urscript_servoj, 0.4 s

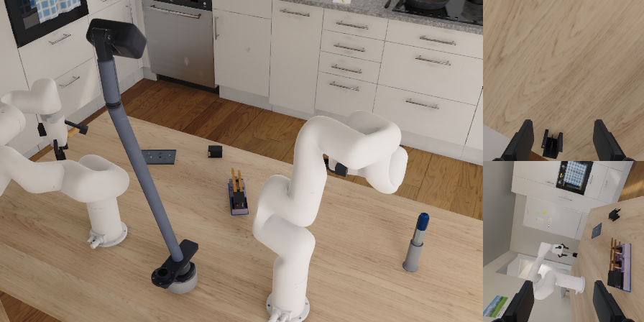R joints -16 13 -8 127 72 106 -68, 470 -241 269, 0 100 0, 26 0 -97, 70. L joints 10 -64 -64 147 -54 81 -72, 197 620 164, 1 -1 -100, -79 -61 0, 70. Camera -847 -647 1240, 71 37 -60, 46 -89 0
servoj([-0.2852, 0.2274, -0.1334, 2.2153, 1.2641, 1.8549, -1.1820]) # right
rq_move(55) # right
servoj([0.1721, -1.1096, -1.1129, 2.5597, -0.9394, 1.4134, -1.2639]) # left
rq_move(55) # left

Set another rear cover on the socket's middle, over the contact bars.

servoj([0.2397, -1.1283, -1.2937, 2.3633, -1.0691, 1.4376, -1.6275]) # left
